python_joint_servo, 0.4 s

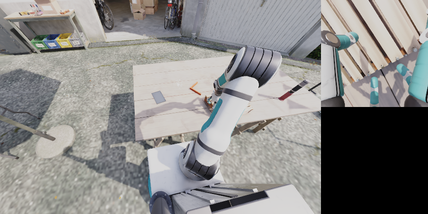R joints 38 31 110 -34 28 -105, 460 -397 858, 3 -36 -93, -9 93 -36, 100, tips 0 -58 147, 113 -37 129, 34 47 147, -34 46 147, -112 -37 129. Torso joints 637. Base. Head -11 55. Camera 13 171 1573, 57 -11 -82, -18 -98 0
arm.servo_j([0.666, 0.545, 1.927, -0.589, 0.484, -1.835])
arm.gripper.move(0.100)
arm.move_thumb(0.000, -0.058, 0.147)
arm.move_index(0.113, -0.037, 0.129)
arm.move_middle(0.034, 0.047, 0.147)
arm.move_ring(-0.034, 0.046, 0.147)
arm.move_little(-0.112, -0.037, 0.129)
torso.move(0.637)
base.move(0.000, 0.000, 0.000)
head.move(-0.185, 0.954)

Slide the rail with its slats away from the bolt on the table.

arm.servo_j([0.674, 0.593, 1.907, -0.621, 0.455, -1.807])
arm.move_thumb(0.000, -0.058, 0.146)
arm.move_ring(-0.035, 0.047, 0.147)
